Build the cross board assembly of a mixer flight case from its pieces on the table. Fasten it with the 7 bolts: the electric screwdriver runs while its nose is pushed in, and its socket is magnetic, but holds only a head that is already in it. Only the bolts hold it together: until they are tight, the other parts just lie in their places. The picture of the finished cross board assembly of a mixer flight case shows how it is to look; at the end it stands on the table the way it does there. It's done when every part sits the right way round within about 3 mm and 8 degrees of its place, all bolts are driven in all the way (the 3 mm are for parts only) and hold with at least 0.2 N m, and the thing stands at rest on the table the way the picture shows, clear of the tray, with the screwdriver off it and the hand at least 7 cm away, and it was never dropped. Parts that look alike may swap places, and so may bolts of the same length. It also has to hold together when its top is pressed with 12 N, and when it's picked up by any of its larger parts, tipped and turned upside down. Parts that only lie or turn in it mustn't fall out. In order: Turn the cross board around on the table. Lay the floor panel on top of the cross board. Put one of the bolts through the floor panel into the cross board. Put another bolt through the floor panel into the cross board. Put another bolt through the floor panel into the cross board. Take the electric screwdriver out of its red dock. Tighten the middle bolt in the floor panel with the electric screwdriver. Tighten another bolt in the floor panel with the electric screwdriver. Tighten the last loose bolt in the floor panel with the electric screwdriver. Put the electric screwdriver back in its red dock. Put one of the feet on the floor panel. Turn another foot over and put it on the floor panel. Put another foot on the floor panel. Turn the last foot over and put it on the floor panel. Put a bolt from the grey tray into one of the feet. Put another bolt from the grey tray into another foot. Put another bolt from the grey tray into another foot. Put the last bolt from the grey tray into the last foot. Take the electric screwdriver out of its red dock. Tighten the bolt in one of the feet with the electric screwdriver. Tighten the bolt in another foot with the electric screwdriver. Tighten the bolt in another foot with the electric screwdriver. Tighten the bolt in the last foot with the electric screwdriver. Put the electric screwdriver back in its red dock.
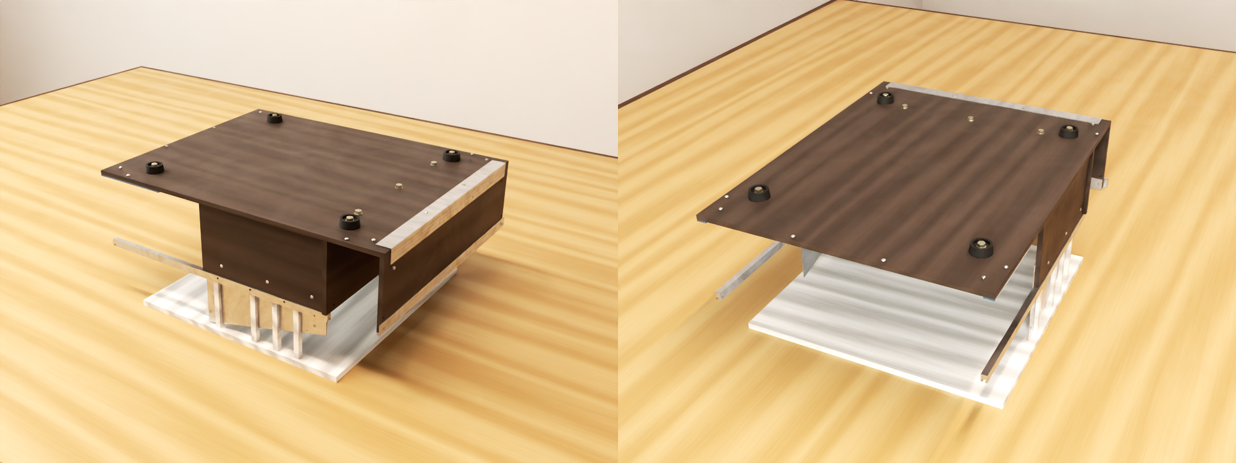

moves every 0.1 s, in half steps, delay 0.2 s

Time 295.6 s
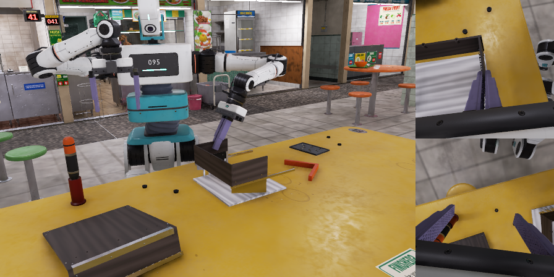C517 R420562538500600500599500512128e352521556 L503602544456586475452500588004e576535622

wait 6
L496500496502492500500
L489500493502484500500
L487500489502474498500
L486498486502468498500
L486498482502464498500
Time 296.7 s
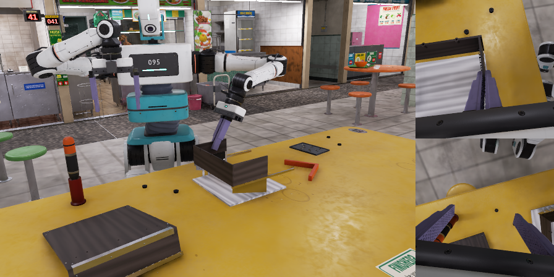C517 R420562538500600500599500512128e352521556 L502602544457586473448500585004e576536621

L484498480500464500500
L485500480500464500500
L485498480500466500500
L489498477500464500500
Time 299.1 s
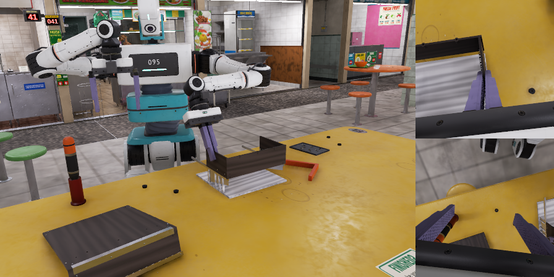C517 R420562538500600500599500512128e352521556 L504602514526586457414500449004e551542583

L533500488500464500500
L533500490502464500500
L532498494500464500500
L530500496500470500500
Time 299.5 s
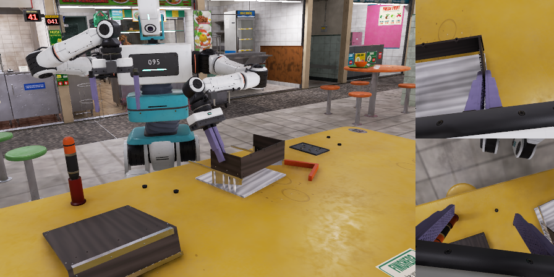C517 R420562538499600500599500512128e352521556 L511602510536586465431500428004e547542580

L526500497500476500500
L520500500500480500500
L514500500500484500500
L510500501500488500500
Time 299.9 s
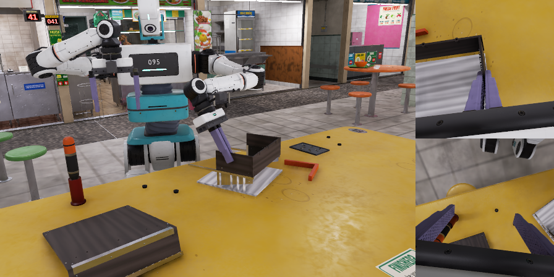C517 R420562538500600500599500512128e352521556 L517602509542586473446500416004e544543578

L508500501500492500500
L504500502500494500500
hold
hold
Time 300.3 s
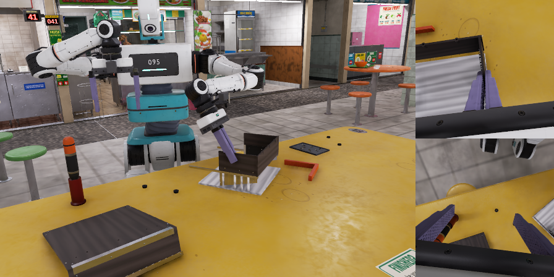C517 R420562538500600500599500512128e352521556 L520602509545586477454500411004e544543578

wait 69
L500500500500498500526
hold
hold
hold
L500500500
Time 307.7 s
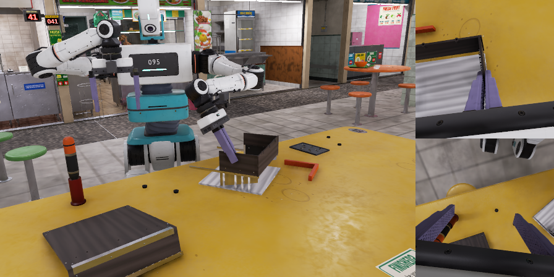C517 R420562538500600500599500512128e352521556 L520602509545586477455500411012e544543578

hold
L498494502
L495484505
L487470508
L477458511
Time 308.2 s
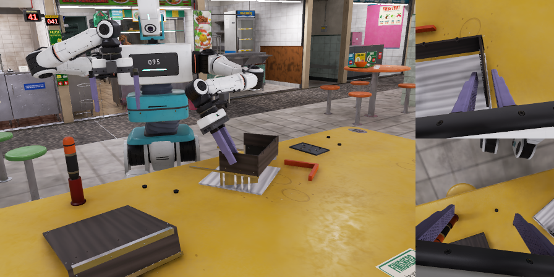C517 R420562538500600500599500512128e352521556 L520602509545586478456500410030e543543578

L473450513e493464489
L477446511e493446489
L485452506e495448493
L492466501
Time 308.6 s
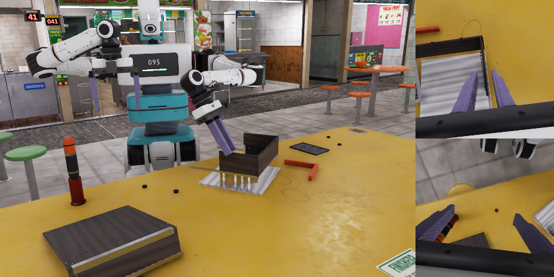C517 R420562538500600500599500512128e352521556 L516593511545586478456500410030e543538576

L498484500e498480498
hold
hold
hold
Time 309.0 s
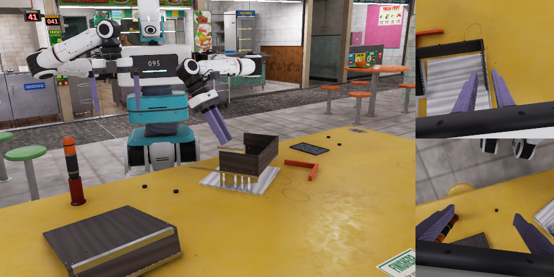C517 R420561538500600500599500512128e352521556 L514586512545586478456500410030e542530575

hold
hold
R498500500 L498498498 B501500496
R490500501500502500500 L489500493500502500500 B504500486
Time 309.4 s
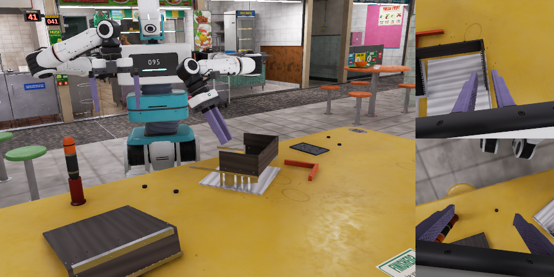C517 R420562538500600500599500512128e352521556 L514586512545586478456500410030e542530575

R478500503500506500500 L472500485500506500500 B508500473
R464500506500510500500 L457500477500508500500 B512500460
R461502511500510500500 L449500476500510500500 B516499449
R461502513500510500500 L447500480500510500500 B519499440
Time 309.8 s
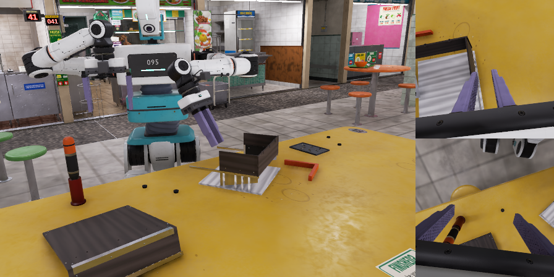C517 R412561538499600500600501504128e347521558 L503586504543586474449500414030e537530568

R467500512502510500500 L452500484500510500500 B521499432
R473500511502508500500 L460500489500508500500 B522498427
R481500510500506500500 L469500494500506500500 B522498425
R487500510500504500500 L480500498498506500500 B522498425
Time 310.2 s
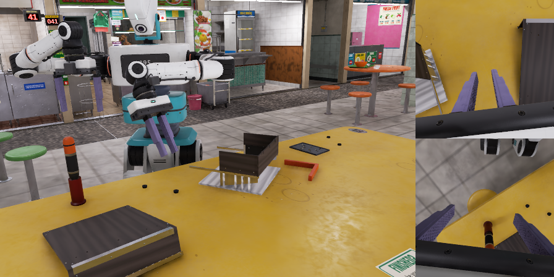C517 R388562540500600500598500481128e327522573 L469586486536587466431500428030e513529542

L490498501 B522499426
L502500500500500500500 B521499430
R505500495500498500500 L512500499500498500500 B519499437
R511500489500496500500 L524500499500496500500 B516499446
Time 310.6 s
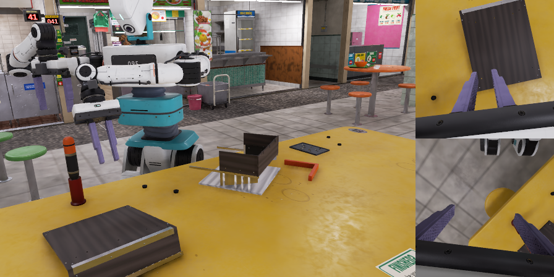C517 R360562548500600500589500454128e311522594 L423585473525586456413500451030e484529519

R516500482500494500500 L534500496500494500500 B513499456
R521500477500492502500 L541500493500492500500 B510500467
R523500473500490502500 L549500490500490502500 B506500480
R527498469500488500500 L557500489500490502500 B503500492
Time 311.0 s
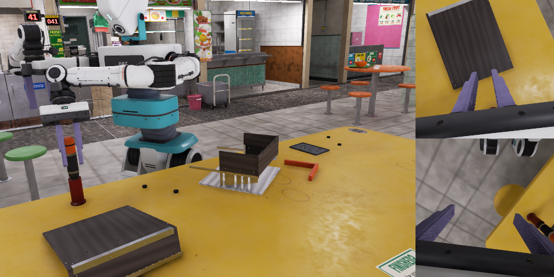C517 R348562552500600500583500444128e306522606 L402586470520586454408501461030e465529505

R527498471500490500500 L557500491500490500500 B507500499
R521500475500492500500 L543500493500492500500 B512500501
R512502482 L523502493500494500500 B512500501
R505502491500498500500 L510502497
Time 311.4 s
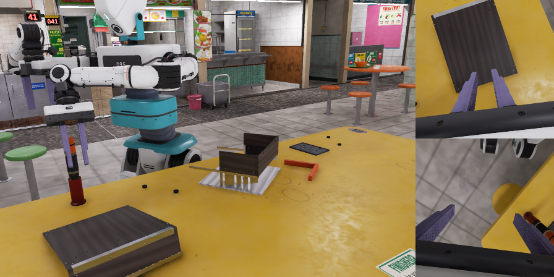C517 R351561545499600500585501448128e308521601 L409585467521586454410500457030e469530500

hold
L502496504
hold
hold
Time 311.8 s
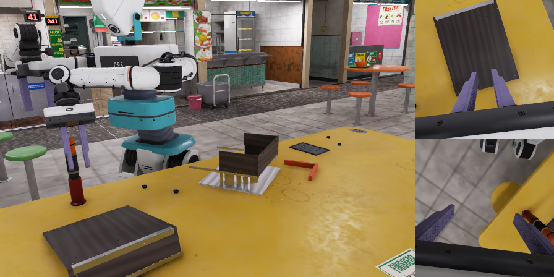C517 R351561541499600501586501450128e307521596 L410586464522586455411500455030e470530497

hold
hold
hold
hold
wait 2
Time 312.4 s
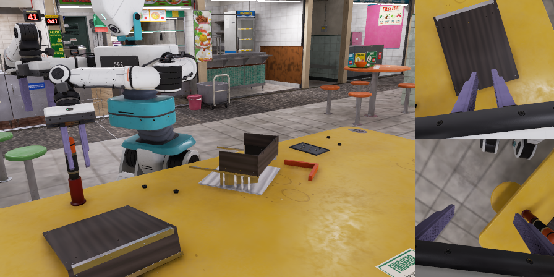C517 R351562541500600501586501450128e307521596 L410586464522586455411500455030e470530498

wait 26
L502494500502502500510
L510480499504504502500e516476500
Re500500500 L518460496510510503500
L529438493517516504500
L537422490519520506500
L543418489521522506500
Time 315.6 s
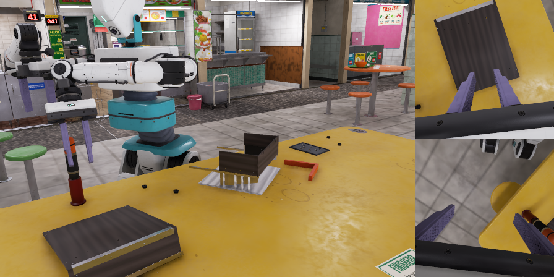C517 R351562541500600501586501450128e308522596 L412581464520588457409501459040e474526497

L547414486523524507500e549478506
L553416486523524507500
L559424485521526510500
L560432481515528510500
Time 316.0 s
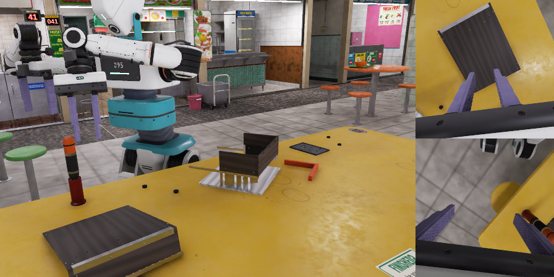C517 R351562541500600501586501450128e307521596 L421563461509595469403501475040e486519498

L564446476507534509500
L565456474495542509500
L571468471483548510500
L577480469475550509500
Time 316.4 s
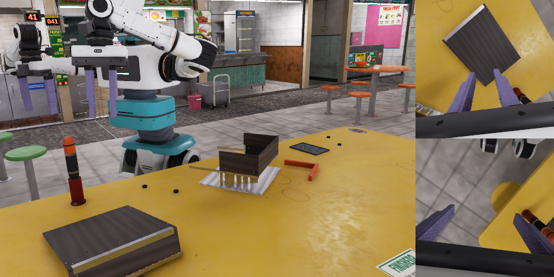C517 R351561541500600501586501450128e307521596 L434548457496598480400496497040e497516501

L583494466473550507500
L585508466473548507500
L585524466470548506500
L579542469468546504500
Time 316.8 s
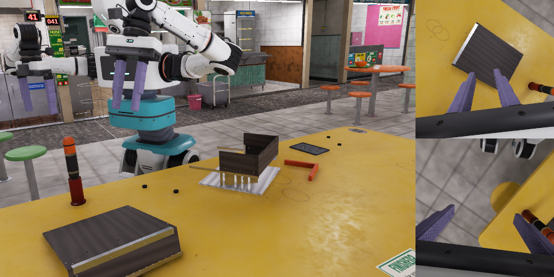C517 R351561541500600501586501450128e307521596 L450544450480593468406492534040e517520508

L571560471468540506500
L560574477469530514500
L550582480470524520500
L544586481470518520500
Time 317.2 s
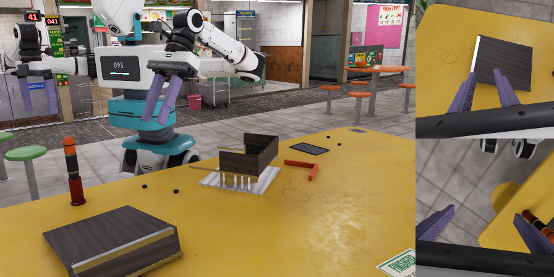C517 R351562541500600501586501450128e307521596 L468552444464583457423499564040e536527524

L538590479472516519500
L530592482474514517500
L528590483476512515500e508512517
L523580487477510513500
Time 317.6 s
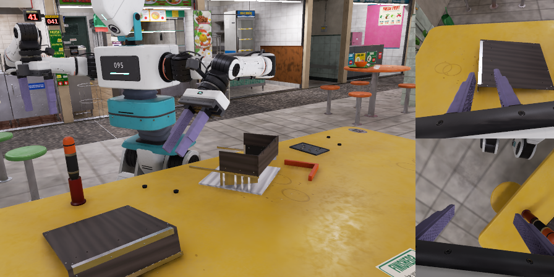C517 R351561541500600501586501450128e307521596 L477571440446566448434504575040e548528541

L521572489479508511500
L519564492481508508500
L517560492483506508500
L515556494485506508500
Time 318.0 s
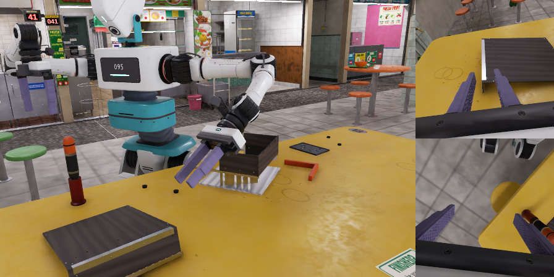C517 R351562541500600500586501450128e308522596 L482587437437553443438510578040e548531543

L514556496485508508500
L511548495485506508500e470492447
L511542491483504508500
L509540489483504506500e452498433
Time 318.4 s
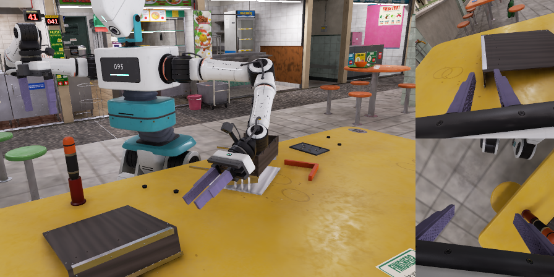C517 R351561541500600500586501450128e308522596 L487602436430541441442516580040e546535537

L502540484488502503500
L492532481
L484522484
L482510486
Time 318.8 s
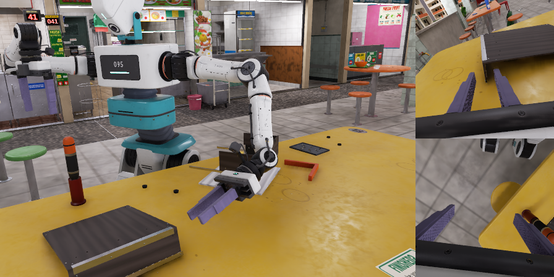C517 R351561541499600501586501450128e307521596 L489610434427531440444522580040e536534524

hold
hold
L500500500
hold
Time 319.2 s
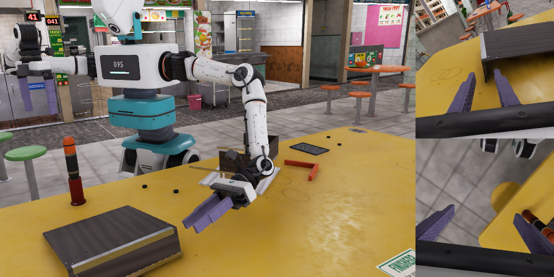C517 R351562541500600501586501450128e307521596 L485614430427530439444522580040e532537520

hold
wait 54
L500500500500500502484
L493502495
L484506486e493512495
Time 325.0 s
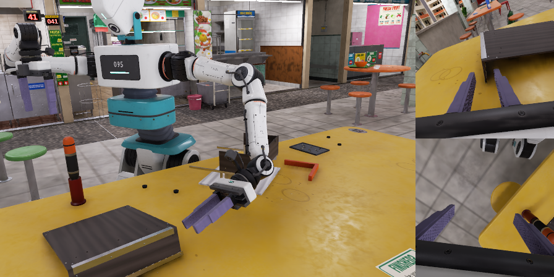C517 R351562541500600501586501450128e307521596 L485614430427531439443522579040e532537520

L471510473
L460512465e476526483
L455514461
L460520465e468536482
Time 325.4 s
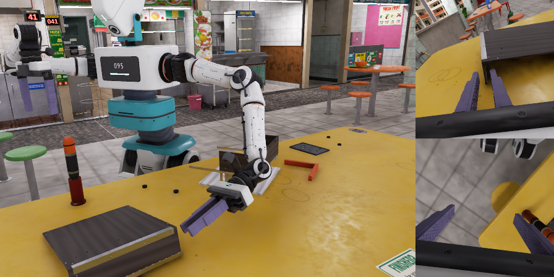C517 R351562541500600501586501450128e308522596 L482616427426530439443522579024e530539518

L460518466
L466516470
L469510473
L476510481
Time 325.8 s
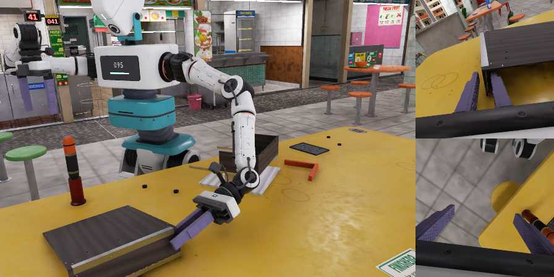C517 R351561541499600501586501450128e307521596 L473619420426530440444522580024e522546513

L484508486
L489506489
L491502493
L493500495
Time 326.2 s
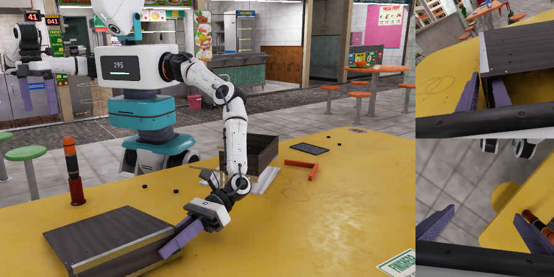C517 R351562541499600501586501450128e307521596 L467621415426530440444522580024e516550511

L498500496
hold
hold
L498500500500500500476
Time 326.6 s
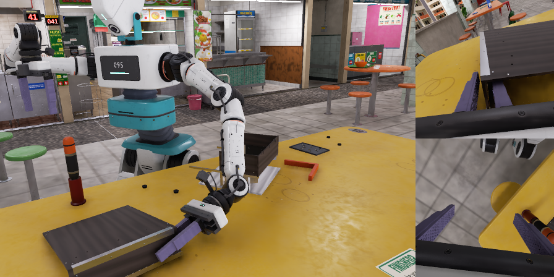C517 R351562541500600501586501450128e307521596 L466622414426530439443522579024e515551510

hold
hold
hold
hold
hold
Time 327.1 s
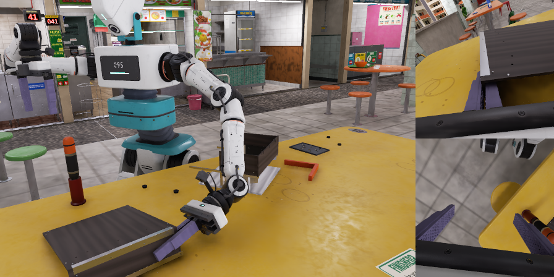C517 R351562541500600501586501450128e307521596 L466622414426530439443522579005e515551510

hold
hold
hold
hold
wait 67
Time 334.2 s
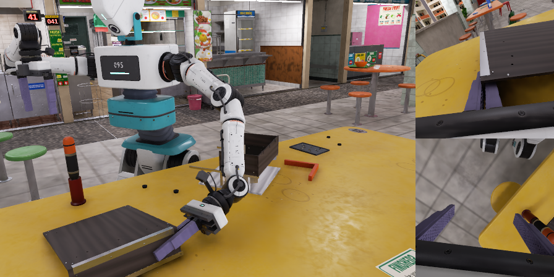C517 R351562541500600501586501450128e307521596 L466622414426530439443522579004e515551510

L500490498
L500476498
L500452498
L500432500500500504500
L500418500
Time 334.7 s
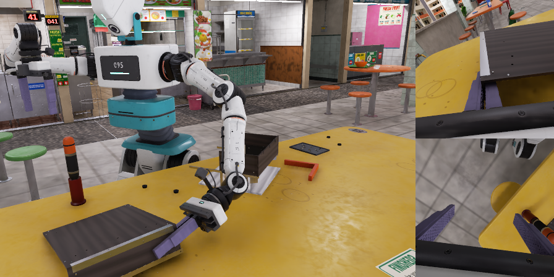C517 R351562541500600501586501450128e307521596 L466620414427531439444523579004e516549510

L500410502
L498404502
L498402502
L500402502
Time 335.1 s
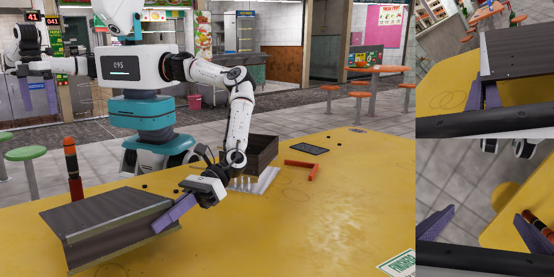C517 R351562541500600501586501450128e307521596 L466601413427531439443523579004e525538514

L500404504
L500404502
L498404500
L498412500
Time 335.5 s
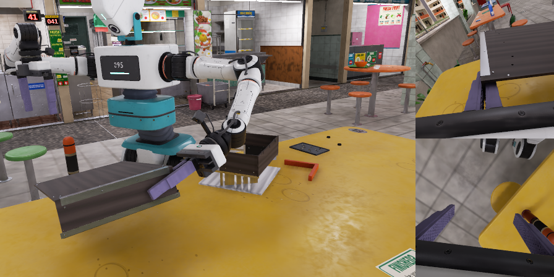C517 R351562541500600501586501450128e307521596 L466581414427531439444523579004e533530520

L500424500
L500444500
L500466500
L498484500
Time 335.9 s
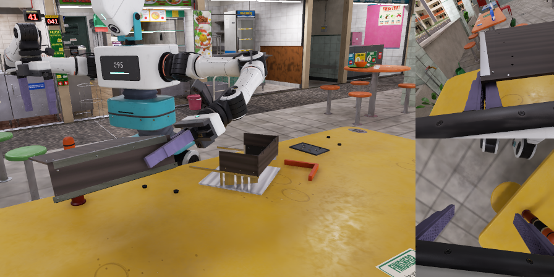C517 R351562541500600501586501450128e307521596 L466565414427531439444523579004e537527524

L500492500
L500496500500500504500
hold
hold
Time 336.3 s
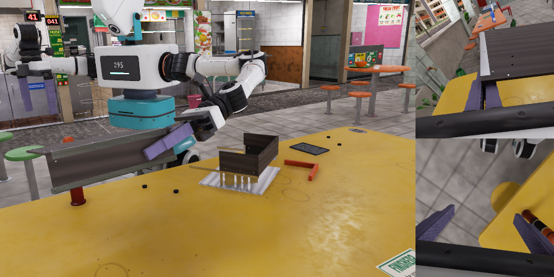C517 R351562541500600501586501450128e307521596 L466560413427530439443522579004e537527525

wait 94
B498500502
R504500498500498500500 L508498503502498504500 B491500508
R511500491500496500500 L525496507502496504500 B482500516
R519498488500494500500 L544494513500494504500 B472499525
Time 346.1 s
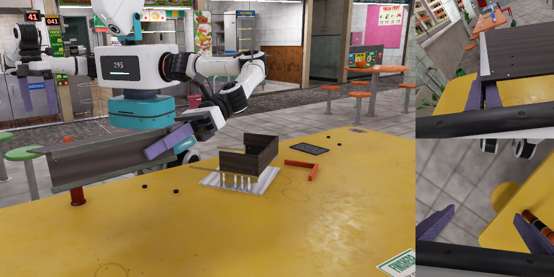C517 R351562541500600501586501450128e308521596 L466561414427530439443522579004e537527525

R522496483498494500500 L552494514500494504500 B464499533
R522498483498494500500 L552496516500494504500 B456498540
R522498483500494500500 L550496516500492504500 B449498547
R523498487500492500500 L545496519500492504500 B442497552
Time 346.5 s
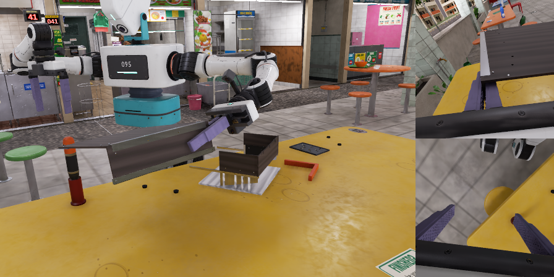C517 R365562543500600501591500459128e317521594 L493561428434530431435522573004e552529547

R521498489498494500500 L540494517 B438497557
R517500492498496500500 L530494517498496502500 B435497560
R513500494498496500500 L524496513 B432496562
R510500497 L515498510500498504500 B431496562
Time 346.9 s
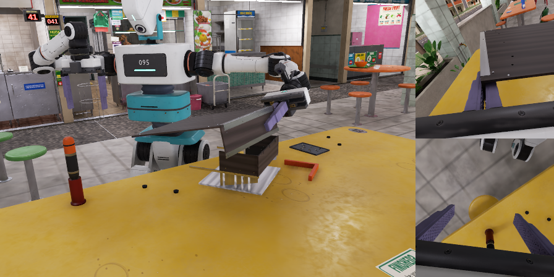C517 R393561552500600501598501479128e337520595 L541561466448530420421521558004e574532595

R504498500 L509496509500498504500 B432496562
R500500498500500500500 L500496502 B434496561
R496502500 L494498497500500502500 B437496558
R490500503 L487496491500502502500 B441497554
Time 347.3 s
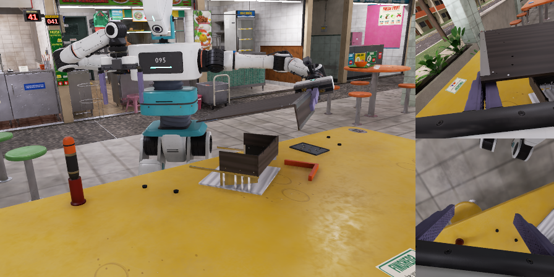C517 R421561573499600500600501499128e357520603 L584560519467530410411521540004e588534652

R486500502500502500500 L482498484500502502500 B447498549
R484500500500504500500 L477500479498504502500 B454498543
R480502500500506500500 L473500473498506502500 B461499536
R474502501500506500500 L470498467500506502500 B469499528
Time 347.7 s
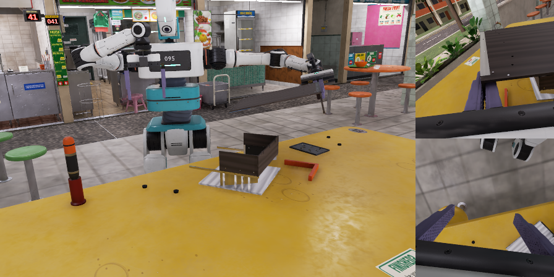C517 R437561593499600500599501514128e371520615 L606560563480530407406522527004e592533699

R472500501502506500500 L467498462500506502500 B478500520
R470500500502508500500 L465500458500506502500 B488500511
R472502501500508500500 L465500458500506502500 B498500505
R476502501500506500500 L472498467498506502500 B510500507
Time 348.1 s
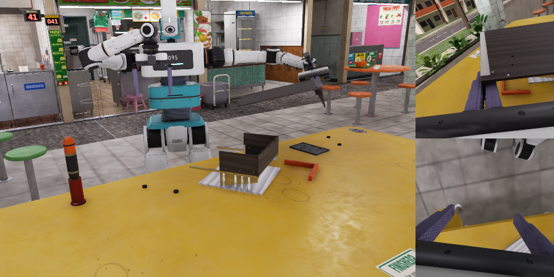C517 R441561609499600500598501520128e373521623 L612560589486530406405522521004e591530720

R490502499 L488498487498502502500 B523500514
R512502497502498500500 L512500513500498504500 B536501523
R524502495502494500500 L524502529500496504500 B546501531
R524500497500492500500 L528500535498494504500 B554502536
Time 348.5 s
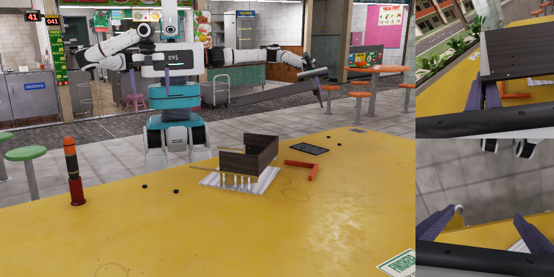C517 R439561607499600499598501518128e372521618 L609560584484529406405523523004e592528715

R520500498500494500500 L522500532498494504500 B559502539
R516500498500496500500 L513498525498496502500 B562503541
R510500499 L508498515498498502500 B562502541
R504500502 B558502538
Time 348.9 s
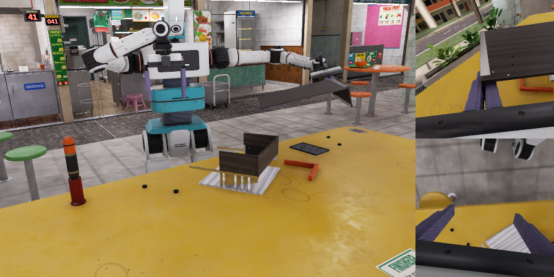C517 R461561582499600500594501533128e391521588 L633560586498530405403522508004e595531713

R496500500 L496498496 B550502533
R490500501500502500500 L490498485498502502500 B541501528
R484498502500504500500 L487496475498504502500 B530501520
R478498499500506500500 L484494466498506502500 B517500512
